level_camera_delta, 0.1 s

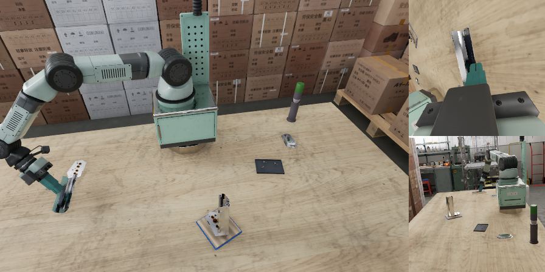R -542 731 565, 60 77 -22, -80 59 -10, 0. Camera 800, -1 65 76, 100 1 0

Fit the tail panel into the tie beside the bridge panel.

R530475487515504506501
